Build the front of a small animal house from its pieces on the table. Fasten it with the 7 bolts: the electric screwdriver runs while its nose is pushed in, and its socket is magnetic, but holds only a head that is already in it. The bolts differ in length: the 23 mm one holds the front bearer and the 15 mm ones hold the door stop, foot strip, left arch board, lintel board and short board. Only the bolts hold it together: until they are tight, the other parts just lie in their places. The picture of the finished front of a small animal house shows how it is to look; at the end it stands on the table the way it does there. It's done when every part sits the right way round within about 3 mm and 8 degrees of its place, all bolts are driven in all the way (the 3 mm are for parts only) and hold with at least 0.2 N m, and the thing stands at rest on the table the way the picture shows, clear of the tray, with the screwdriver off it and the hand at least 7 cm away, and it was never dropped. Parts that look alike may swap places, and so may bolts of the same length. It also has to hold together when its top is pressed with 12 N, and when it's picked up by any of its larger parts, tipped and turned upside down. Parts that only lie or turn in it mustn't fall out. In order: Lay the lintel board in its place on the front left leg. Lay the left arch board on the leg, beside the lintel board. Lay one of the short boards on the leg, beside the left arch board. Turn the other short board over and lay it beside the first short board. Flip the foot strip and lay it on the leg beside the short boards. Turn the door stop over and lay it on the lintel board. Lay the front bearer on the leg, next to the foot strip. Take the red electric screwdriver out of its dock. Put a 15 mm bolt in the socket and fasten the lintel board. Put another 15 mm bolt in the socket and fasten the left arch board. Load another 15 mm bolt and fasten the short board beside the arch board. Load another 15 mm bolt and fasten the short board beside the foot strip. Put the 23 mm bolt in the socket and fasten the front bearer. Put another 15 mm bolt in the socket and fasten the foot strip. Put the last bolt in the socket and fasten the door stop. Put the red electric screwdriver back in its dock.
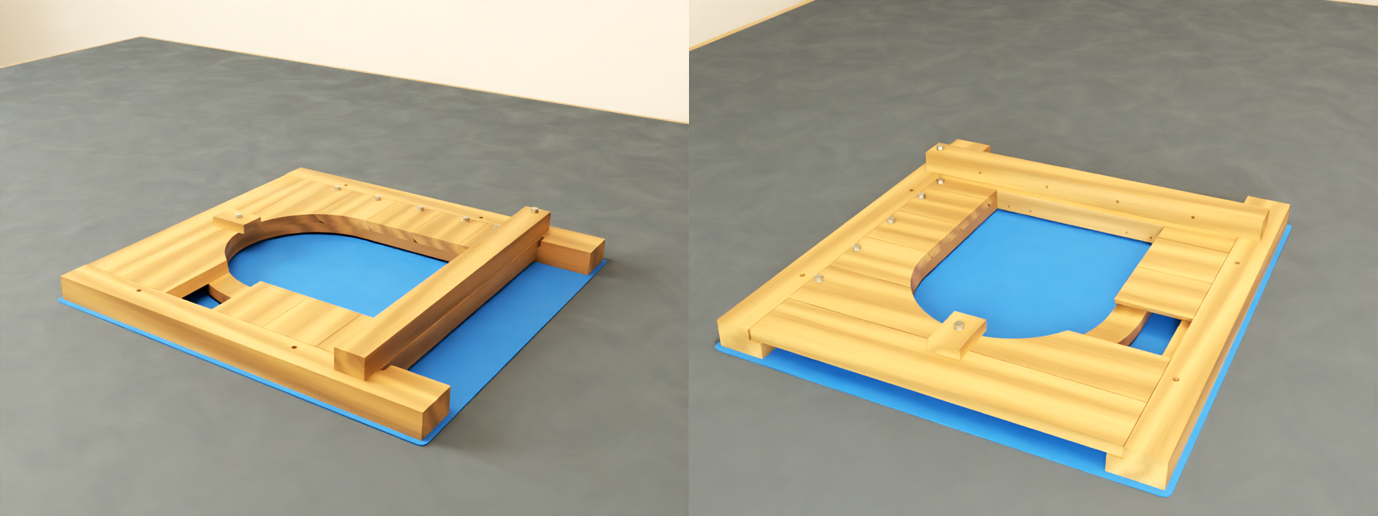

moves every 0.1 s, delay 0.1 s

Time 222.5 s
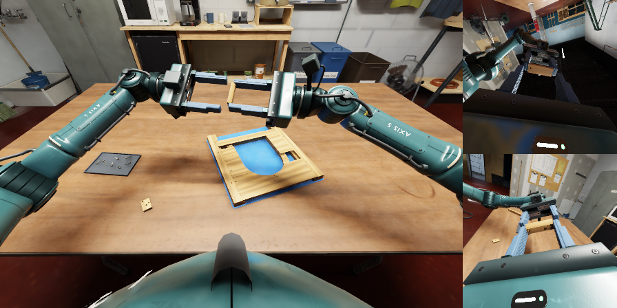C544 R503543338402500522519451585052e614561281 L500543339598500479518450585064e405566292 E500544

L507500499
L505500499
hold
L501500500500500500497
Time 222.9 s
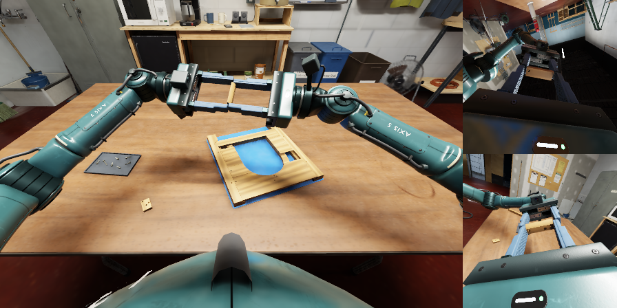C544 R503543338402500522519451585052e614561281 L503542338598500479518450585061e407566292 E500544

hold
L500500500500500500497
hold
L500500500500500500497
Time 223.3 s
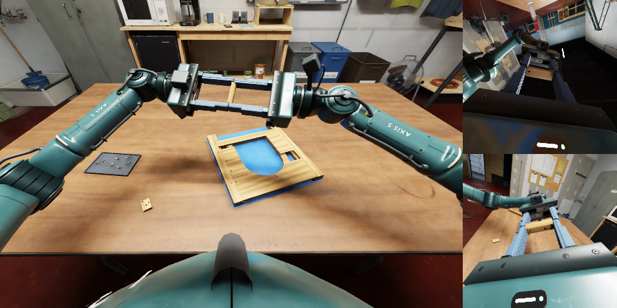C544 R503543338402500522519451585052e614561281 L503542338598500479518450585055e407566293 E500544

hold
L501500500500500500497
hold
L500500500500500500497
L500500500
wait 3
Le515520499
